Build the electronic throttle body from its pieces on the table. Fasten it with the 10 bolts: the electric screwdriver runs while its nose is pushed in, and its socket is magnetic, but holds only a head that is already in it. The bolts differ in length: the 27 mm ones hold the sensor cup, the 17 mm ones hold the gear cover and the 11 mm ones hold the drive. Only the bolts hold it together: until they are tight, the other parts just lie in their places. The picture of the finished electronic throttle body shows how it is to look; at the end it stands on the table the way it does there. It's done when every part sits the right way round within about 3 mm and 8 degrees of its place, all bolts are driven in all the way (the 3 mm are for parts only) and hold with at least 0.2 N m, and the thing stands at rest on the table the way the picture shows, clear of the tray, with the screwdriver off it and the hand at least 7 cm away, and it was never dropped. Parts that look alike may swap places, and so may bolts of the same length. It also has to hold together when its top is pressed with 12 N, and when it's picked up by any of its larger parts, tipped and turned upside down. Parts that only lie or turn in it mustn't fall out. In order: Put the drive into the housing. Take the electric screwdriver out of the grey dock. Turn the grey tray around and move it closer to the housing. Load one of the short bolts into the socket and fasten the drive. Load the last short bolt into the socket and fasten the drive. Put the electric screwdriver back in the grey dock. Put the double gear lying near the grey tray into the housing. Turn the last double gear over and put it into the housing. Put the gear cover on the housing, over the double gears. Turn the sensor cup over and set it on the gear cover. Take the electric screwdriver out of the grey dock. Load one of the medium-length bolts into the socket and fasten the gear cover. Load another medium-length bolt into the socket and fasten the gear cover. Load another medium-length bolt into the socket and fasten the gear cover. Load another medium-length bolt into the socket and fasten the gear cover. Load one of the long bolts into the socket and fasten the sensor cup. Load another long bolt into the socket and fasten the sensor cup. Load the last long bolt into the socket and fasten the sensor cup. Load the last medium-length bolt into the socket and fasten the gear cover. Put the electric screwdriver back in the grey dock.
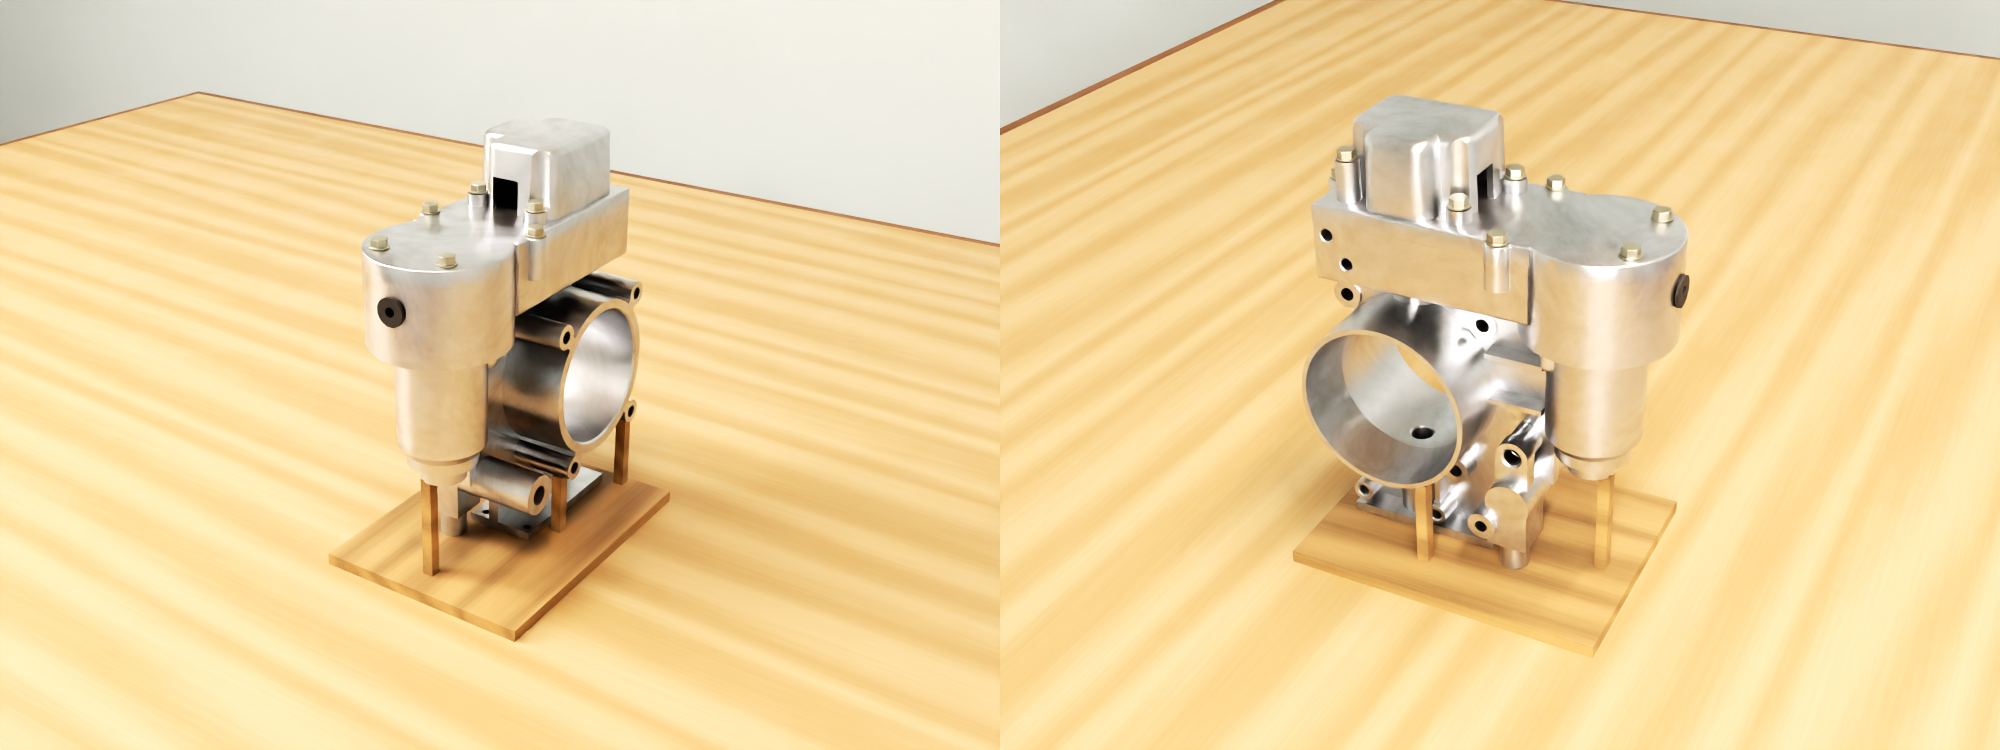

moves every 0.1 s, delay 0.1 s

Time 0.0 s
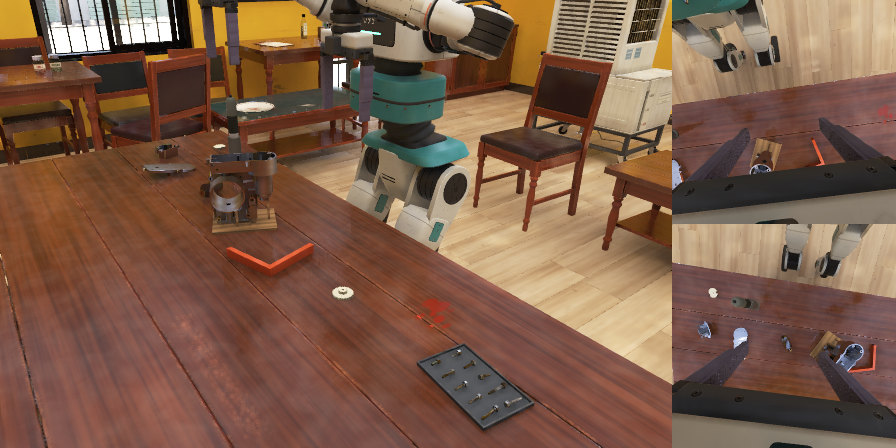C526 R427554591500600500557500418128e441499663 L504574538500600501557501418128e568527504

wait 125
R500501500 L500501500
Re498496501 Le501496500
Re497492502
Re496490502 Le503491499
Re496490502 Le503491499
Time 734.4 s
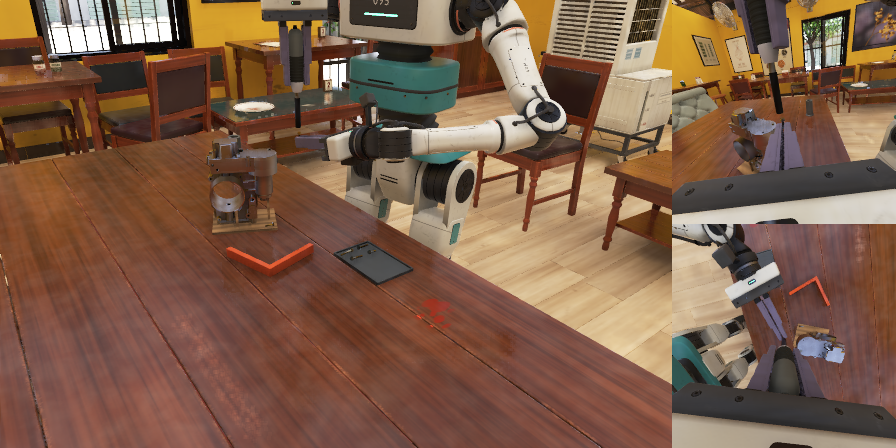C526 R478557532501600499403501476030e439503596 L478589532428519566568500574003e600570502

R502506501500447500500
R501505500500450500500
R500504500500469500500
R500502500500493500500
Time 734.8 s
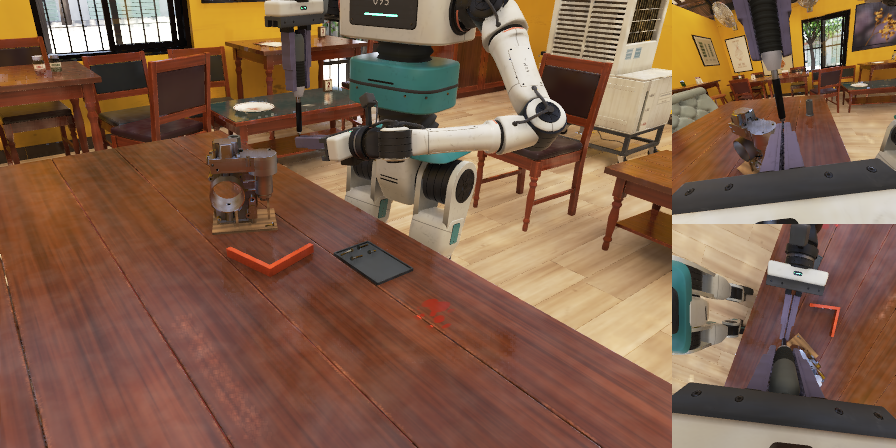C526 R479560532501600500442501418030e439507595 L478589532428519566568500574003e600570502

R500502500500522500500
R499501500500544501500
R499501501500553500500
R500501501500555500500
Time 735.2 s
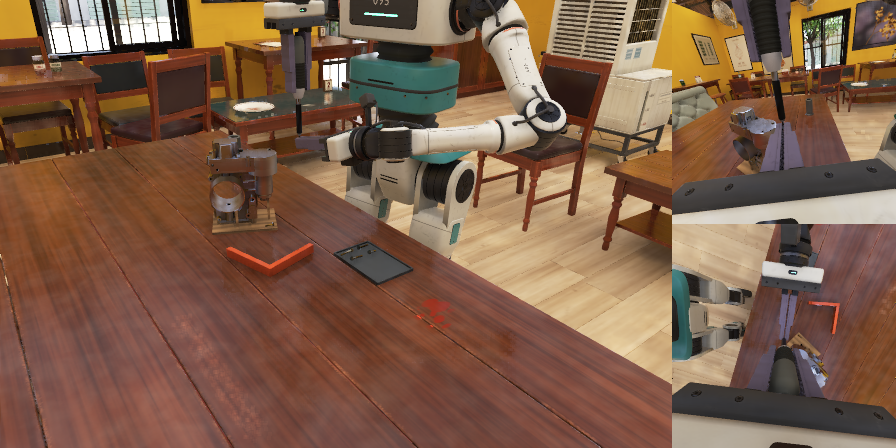C526 R479560532501600500424501435030e439507595 L478589532428520566567499574002e600570502

R500501501500555500500
R501500500500554501500e502490501
R500500500500554500500
R500500500500551500500
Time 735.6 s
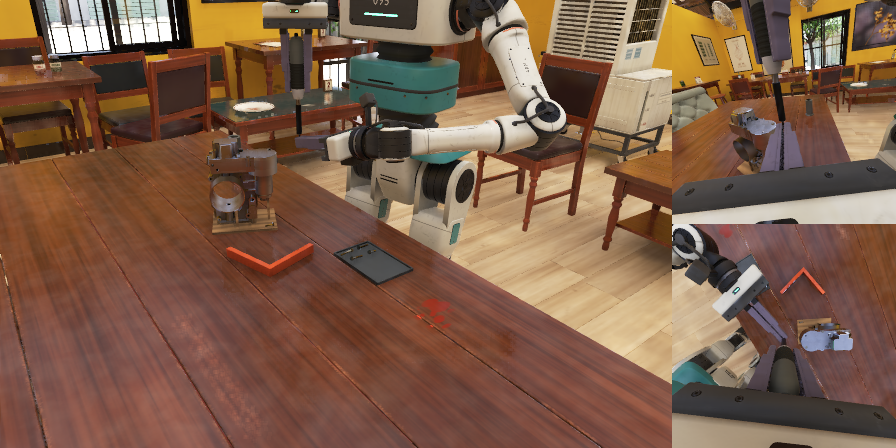C526 R479561532500600499401500514030e439504596 L478589532428519566568500574002e600570502

R500500500500531500500
R500500500500510500500
hold
L500499500
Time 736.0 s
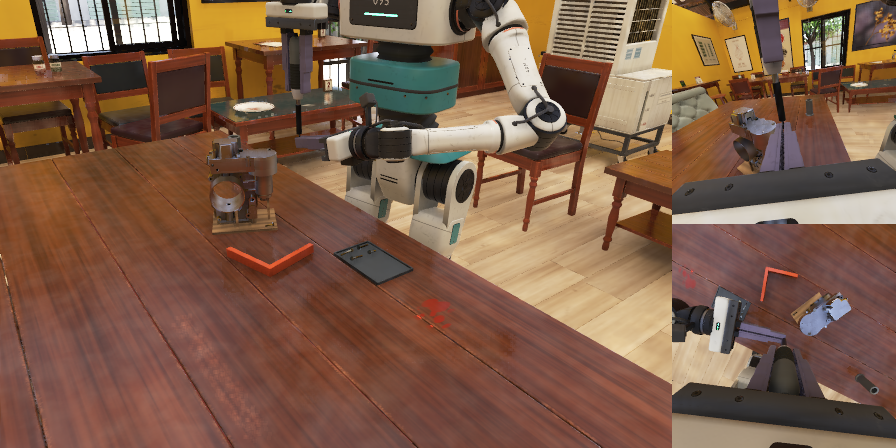C526 R479561532500600499419501558030e439502596 L478589532428519566568500574003e600570502

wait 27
L500500500500500500514
hold
hold
hold
hold
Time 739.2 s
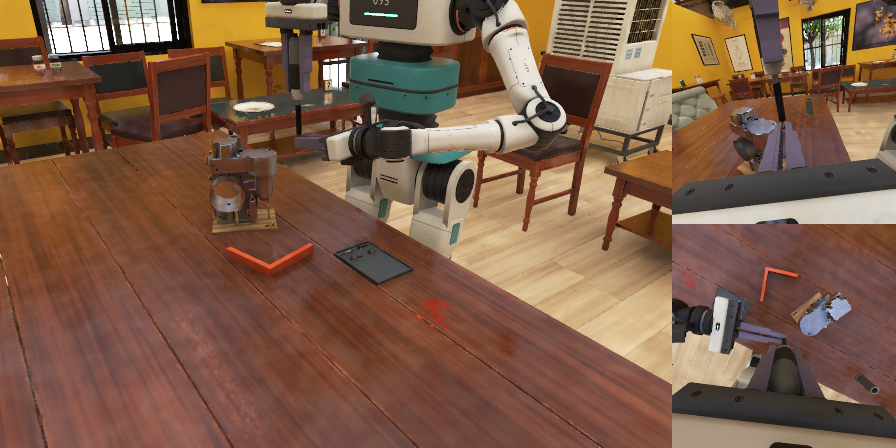C526 R478561532500600499419501558030e439502596 L478589532428519566568500574016e600570502

hold
R500498500 L501500500
R500494499 L504500498
R496490499500499500500 L509501494501500498500e507493496
R488488498500497500500 L513504488501500494500
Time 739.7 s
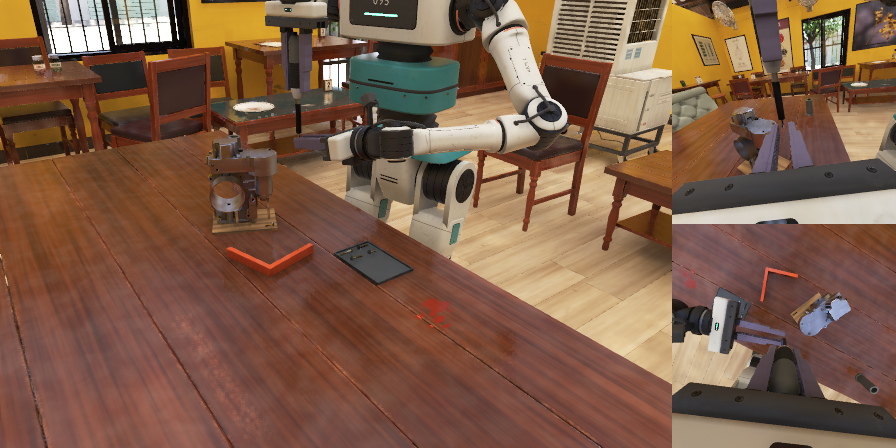C526 R478560532500600499419501558030e439502596 L480589531428519566567499574017e601570502

R478488497500495500500 L516509484501499488500
R468491496500493500500 L518516483502497479500
R460494495500492500500 L518520483502495473503
R456497496500490501500 L519523483502494470500
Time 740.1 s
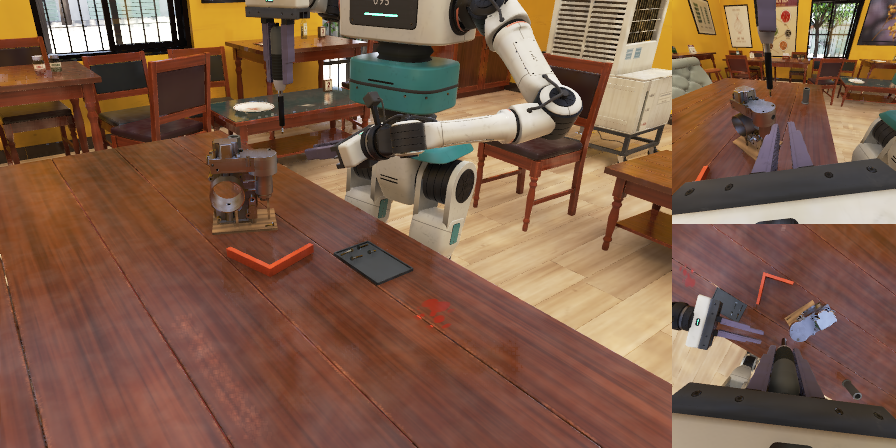C526 R467556530500600499414501551030e438501599 L487594524432535565563481576017e605563498

R454499497500490501500 L520525483501493469500
R454499497500490500500 L520525483500491469500
R455498497500490500500 L520525483499488470494
R456499496499490501500 L521525483498487471500
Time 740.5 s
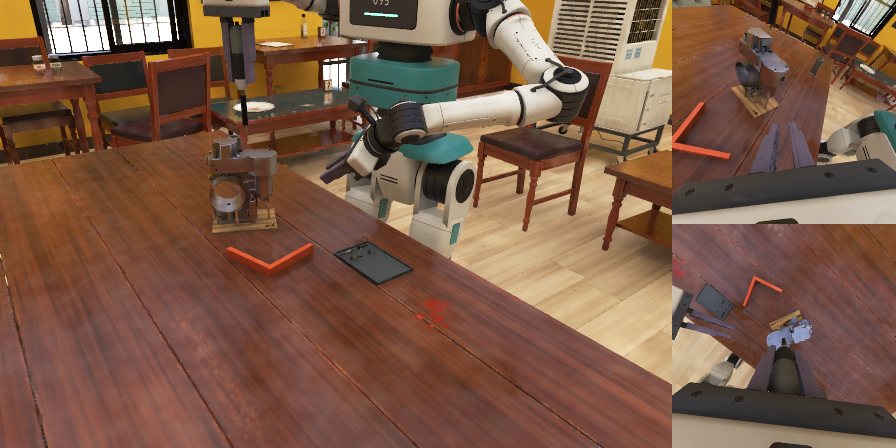C526 R447555529501600499407501537030e435503602 L495604517448563557538457582020e604553492

R459503495499490501500 L521524482497486471500
R465510496500492501500 L520523481495484472500
R473517498500494501500 L520522480494483473500
R484521500 L522522480493483474500
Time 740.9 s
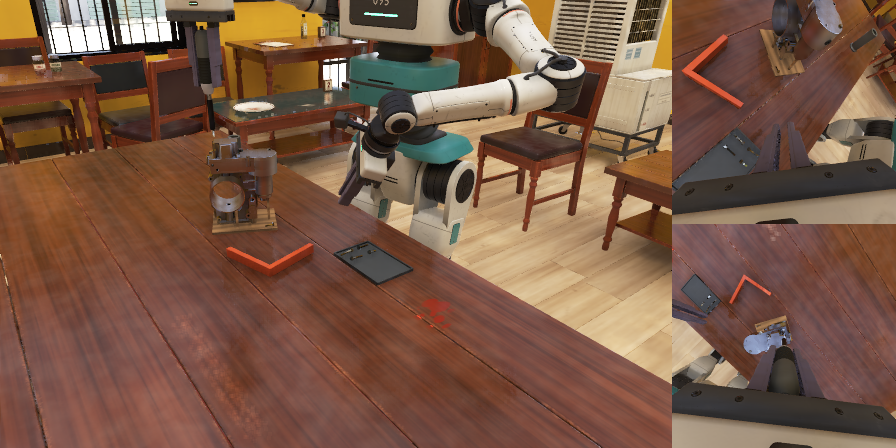C526 R430559528500600499403501524030e434505602 L504615509468585543498454589014e600548489

R493520501500499500500 L523522480491482474500
R498514501500499500500 L522521481489481476500
R500507501 L521520481488481478503
L519519482488482480500
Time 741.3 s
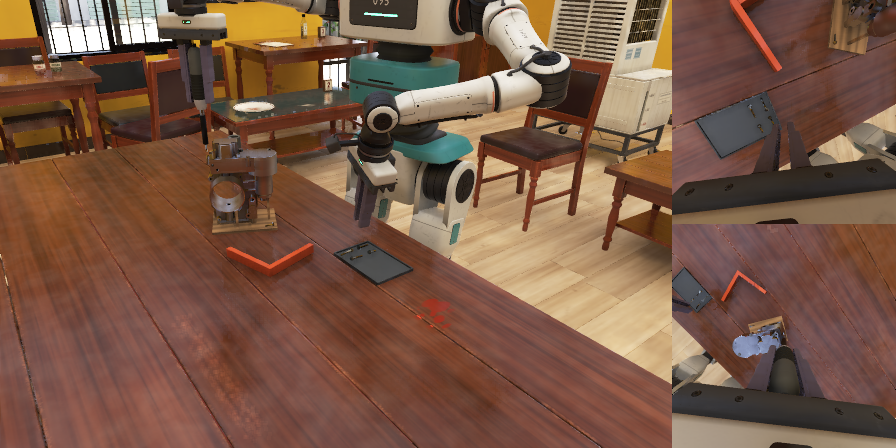C526 R426566529500600499402500521030e433509603 L514625500494597524459476588014e593545487

R501500500 L515516486490484484500
R501499500 L510511491492489489500
L506506495495494494495
hold
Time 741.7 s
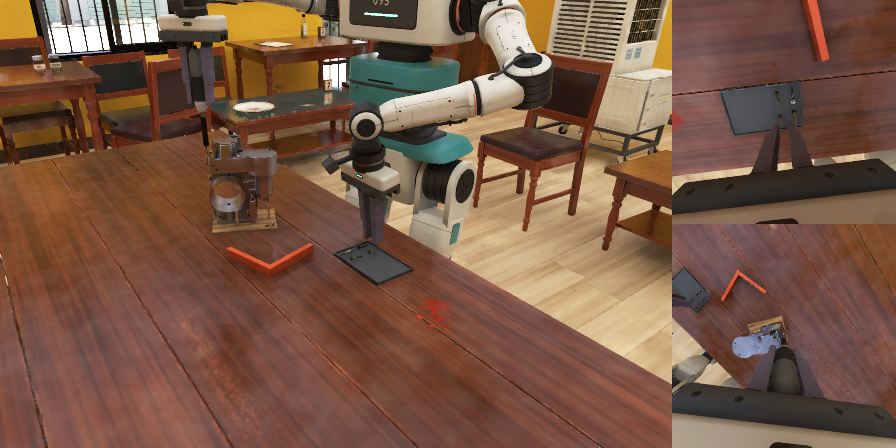C526 R427567529500600499402500521030e432509603 L519631494511599511439498579017e585546487

hold
L500500501500500500506
hold
hold
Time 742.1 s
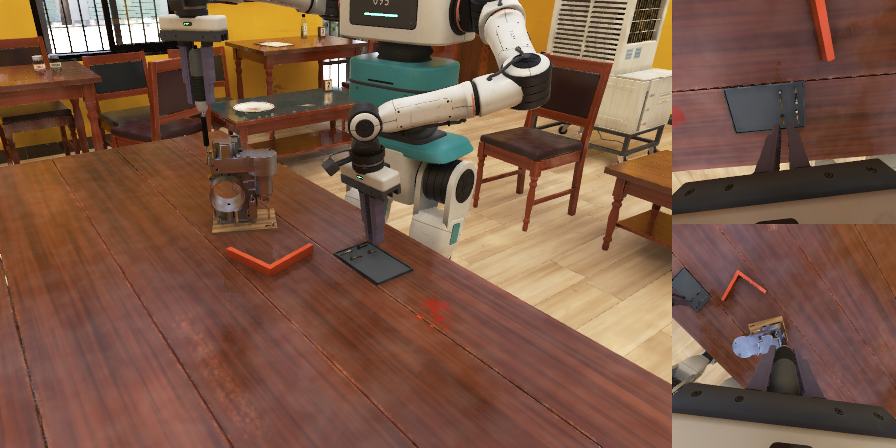C526 R427567529500600499402501522030e432509603 L520631494512599510438500578012e585546487

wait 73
R500500500
R500502500
R501504500
R501504500
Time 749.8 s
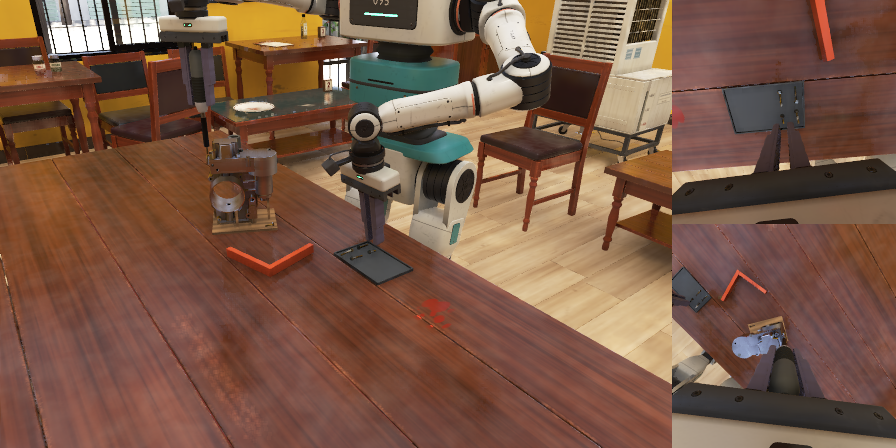C526 R427568529500600499402501521030e432510603 L520631494512599510438500578013e585546487

R501502500
R501501501
R501501501
L500500500
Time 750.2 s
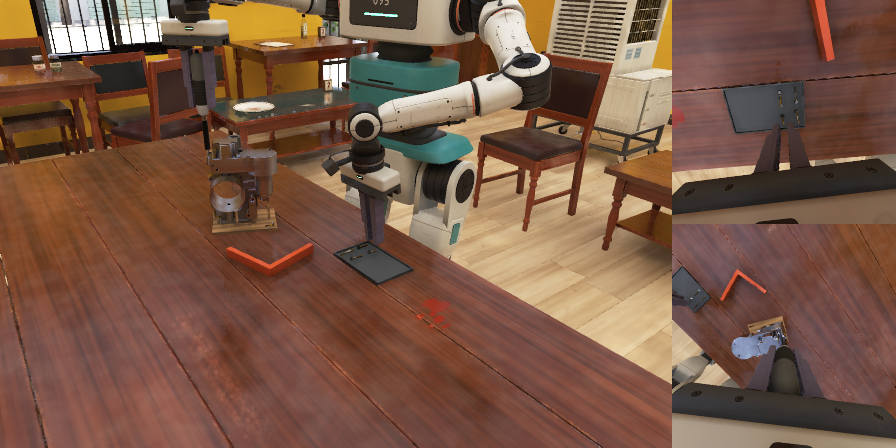C526 R427569529500600499402500522030e432510604 L520631494512599510438500578013e585546487

hold
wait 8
L500500500
R500502501
R500504501
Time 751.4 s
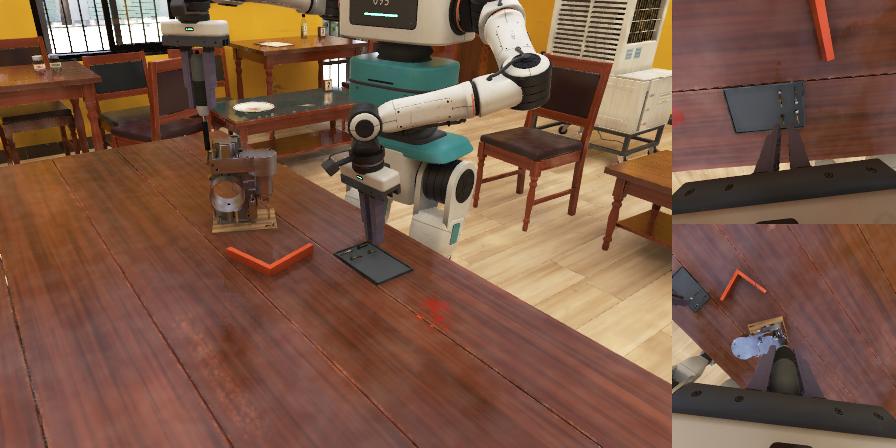C526 R427569529500600499402500522030e432511604 L520631494512599510438500578013e585546487

R500505500
R501504500
R501504500
R501505500
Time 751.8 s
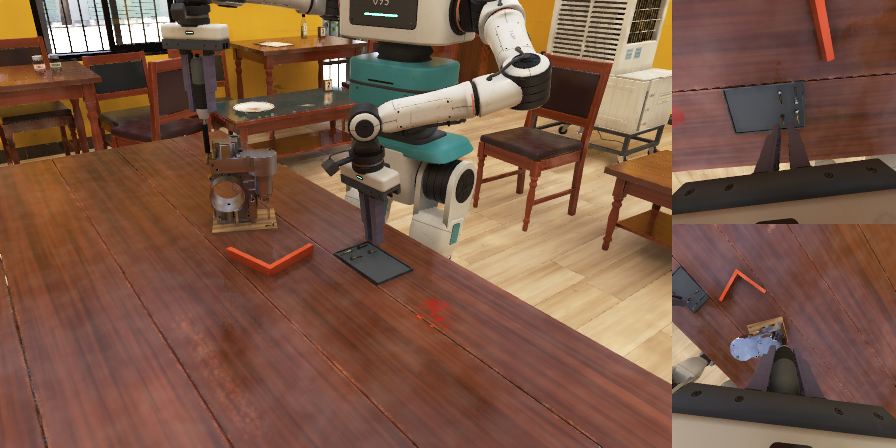C526 R427571529500600499402500522030e432511604 L520631494512599510438500578013e585546487

R500506500
hold
R500505500
hold
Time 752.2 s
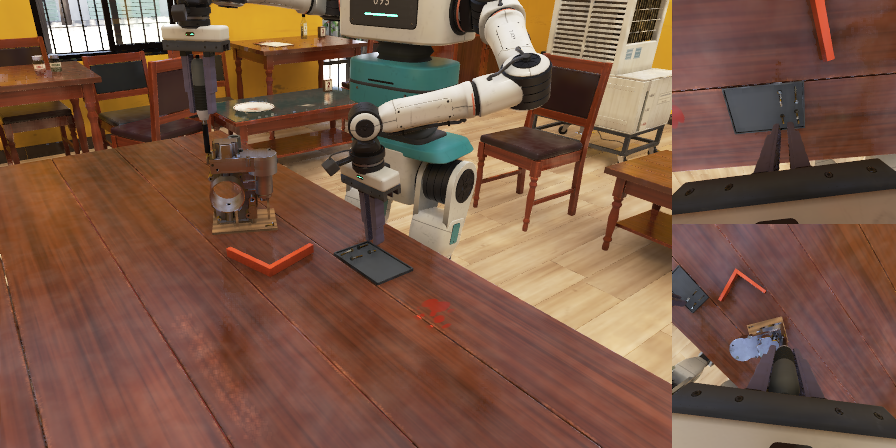C526 R427571528500600499402500522030e432512604 L520631494512599510438500578013e585546487

hold
hold
hold
hold
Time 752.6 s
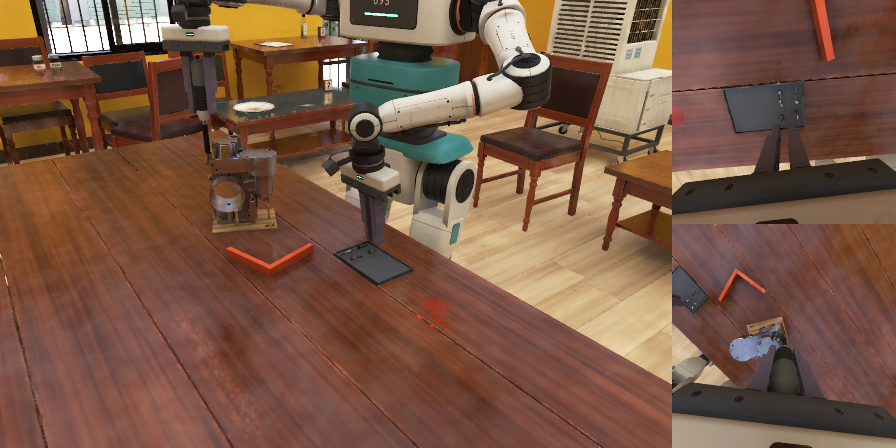C526 R427572528500600499402500522030e432512604 L520631494512599510438500578013e585546487

hold
R500505501
R500505500
hold
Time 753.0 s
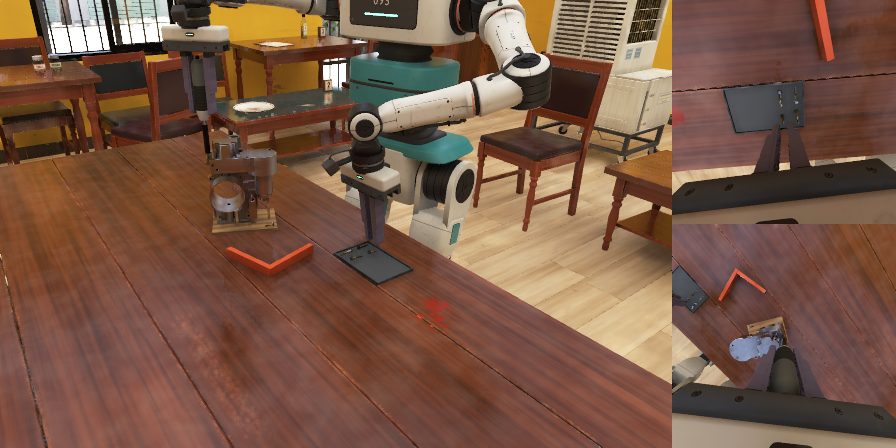C526 R427572528500600499402500521030e432512604 L520631494512599510438500578013e585546487

hold
R500505500
R500505500
R500505500
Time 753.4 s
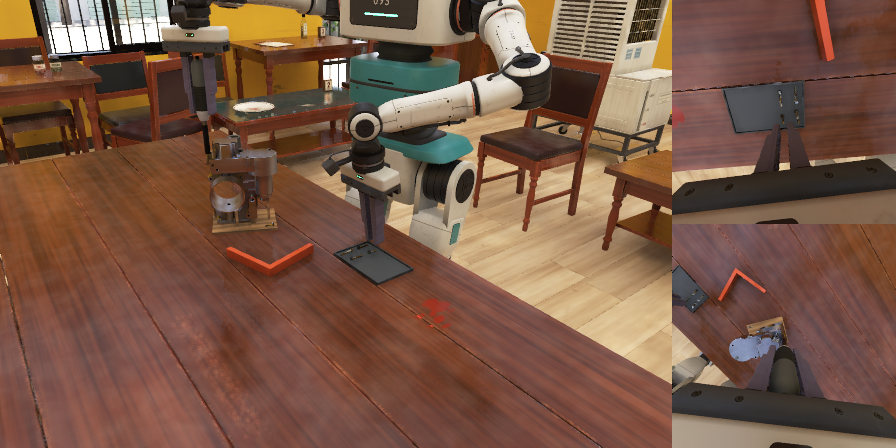C526 R427572528500600499402500521030e432512604 L520631494512599510438500578013e585546487

hold
R500505500
hold
R501505500
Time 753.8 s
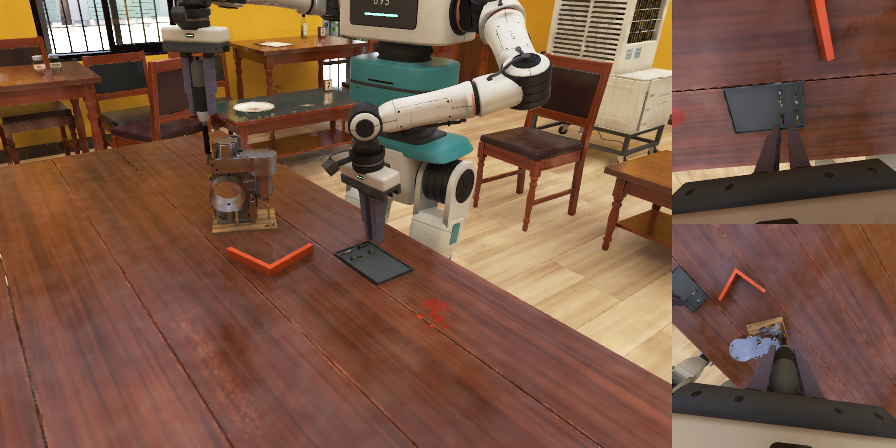C526 R427572528500600499402500521030e432512604 L520631494512599510438500578013e585546487

hold
R500505500
R500505500
hold
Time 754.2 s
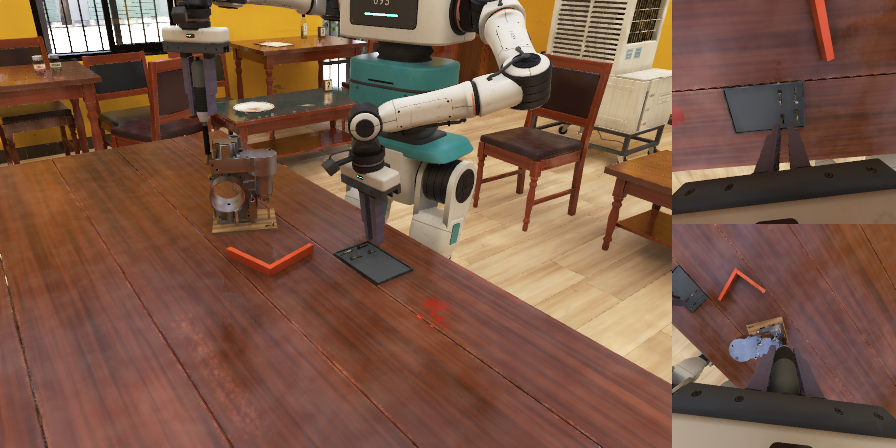C526 R427572528500600499402500522030e432512604 L520631494512599510438500578013e585546487

R501505500
hold
R501505500
hold
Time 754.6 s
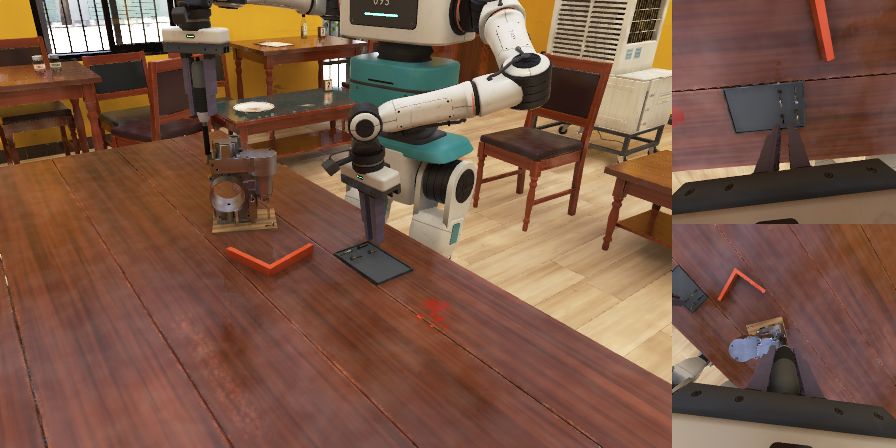C526 R427573528500600499402500522030e432512604 L520631494512599510438500578013e585546487

hold
R500505501
R500505500
R500506500
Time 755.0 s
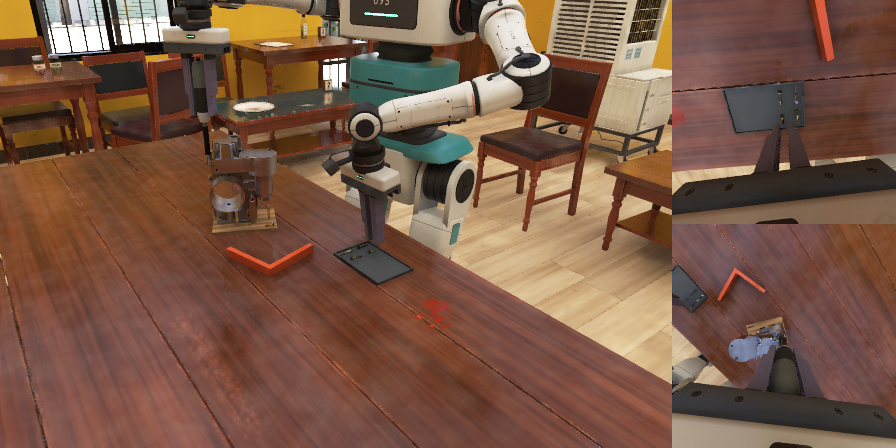C526 R427573528499600499402500521030e432512604 L520631494512599510438500578013e585546487

hold
hold
hold
R501506501
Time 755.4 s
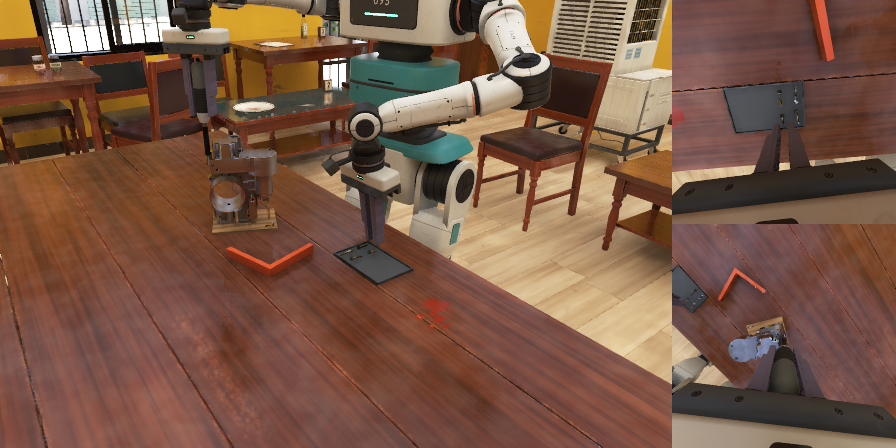C526 R427573528500600499402500522030e432513604 L520631494512599510438500578013e585546487

hold
hold
R500506500
hold
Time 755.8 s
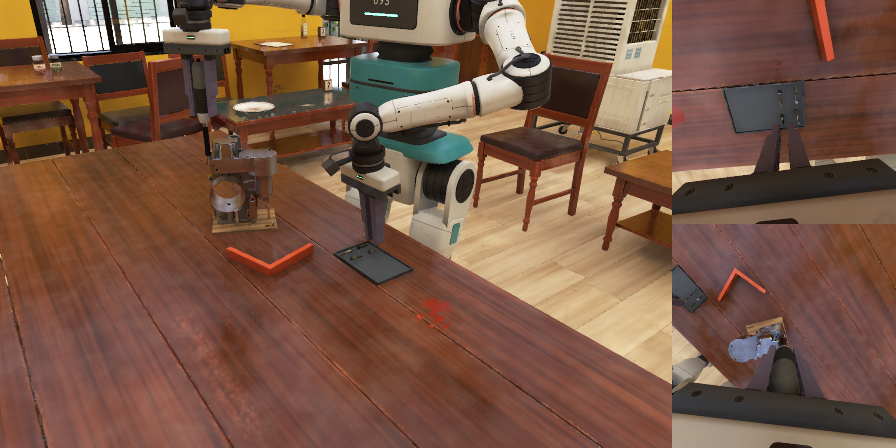C526 R427573529499600498402500521030e431513604 L520631494512599510438500578013e585546487

hold
hold
hold
hold
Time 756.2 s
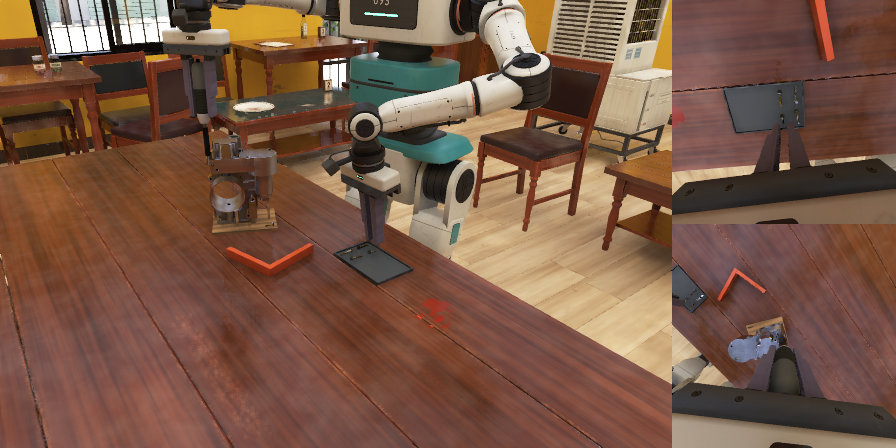C526 R427573529500600499402500521030e432513604 L520631494512599510438500578013e585546487

hold
hold
hold
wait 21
L499500499500504500500
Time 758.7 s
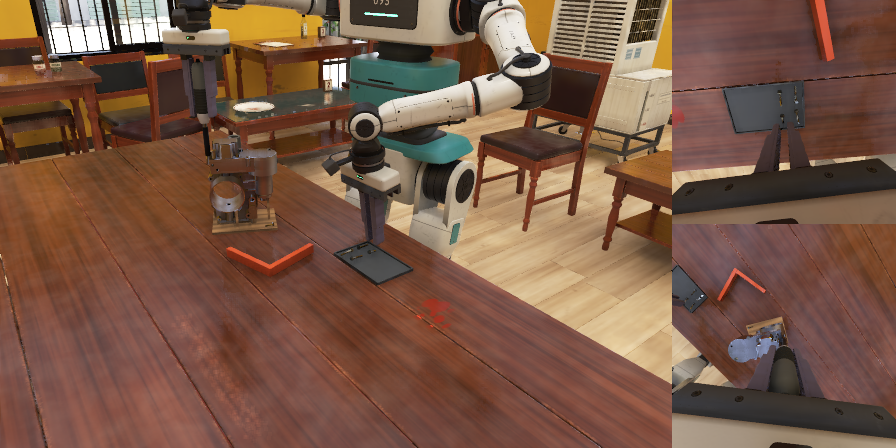C526 R427573528500600499402500522030e432513604 L520631494512599510438500578013e585546487

L498499499500508501500
L497497499501515502500
L496495499502523503500
L494495499502529504500
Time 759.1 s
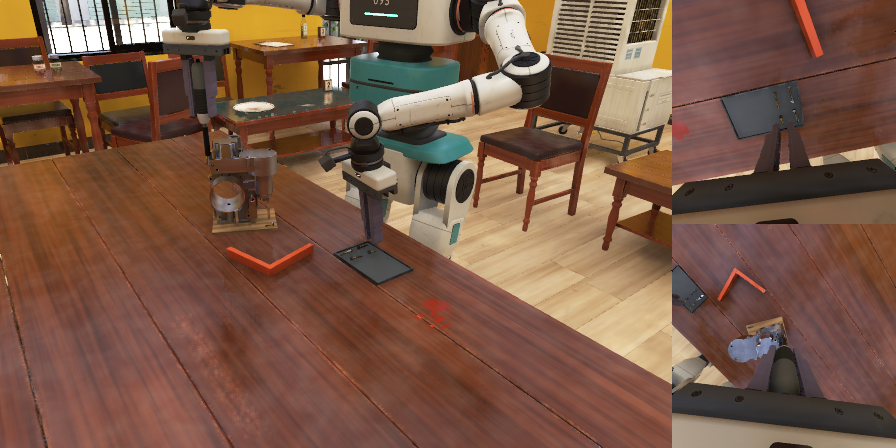C526 R427573528500600499402500522030e432513604 L519630494511599509453498588013e584546487

L494496499502532504500
L494498499502533504500
L494500499502533504500
L494501499502534504500
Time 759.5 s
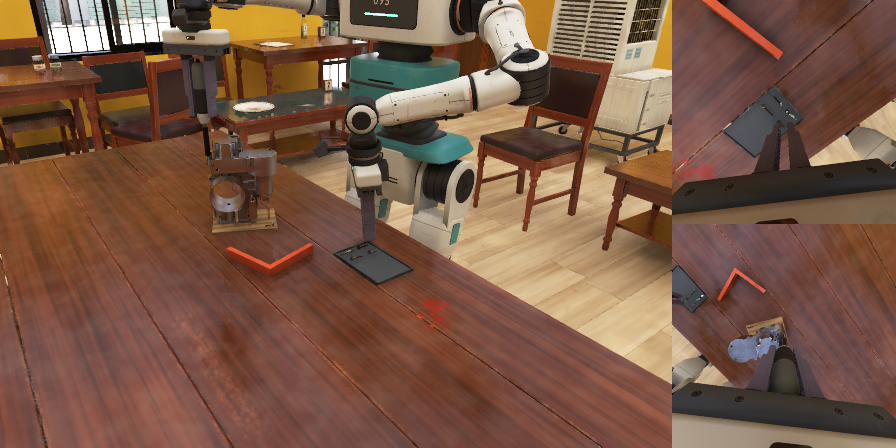C526 R427573528500600499402500522030e432513604 L517629493509599507500493600013e584544487

L493500499502534504500
L493500499501533504500
L495501499501533503500
L495502499501534503500
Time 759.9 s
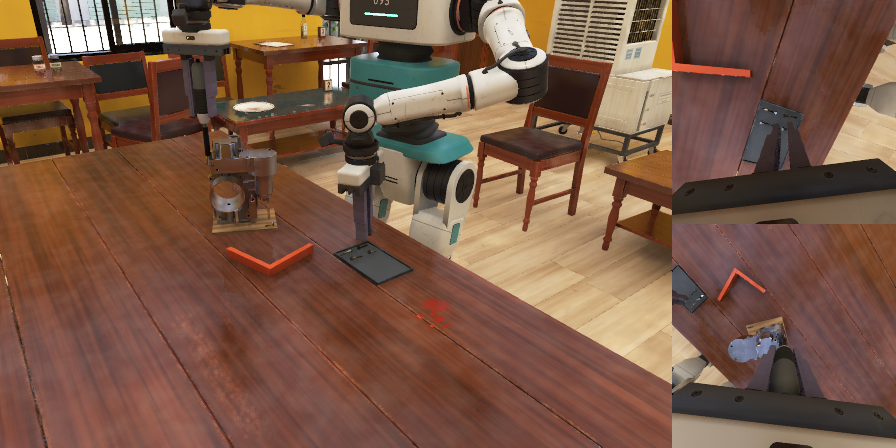C526 R427573528500600499402500522030e432513604 L514629493506600505550492586013e582544487

L494502498501534503500
L494501498500534503500e496495499
L494500499500534503500
L494500499500533503500
